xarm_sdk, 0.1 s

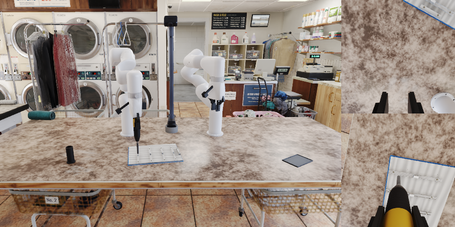R 511 -194 231, 0 1 -100, -94 -33 0, 35. L 398 259 299, 0 0 -100, -82 -58 0, 26. Camera 1715 -6 627, -96 0 -27, 0 100 0
right.set_servo_cartesian([511.0, -194.0, 230.6, -179.9, 0.7, -70.9])
right.set_gripper_position(336)
left.set_servo_cartesian([397.7, 258.9, 299.4, 179.8, 0.2, -54.8])
left.set_gripper_position(251)

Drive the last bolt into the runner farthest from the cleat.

right.set_servo_cartesian([528.7, -191.6, 218.6, -179.4, 0.6, -75.4])
right.set_gripper_position(0)
left.set_servo_cartesian([397.9, 258.9, 299.7, 179.8, 0.2, -54.8])
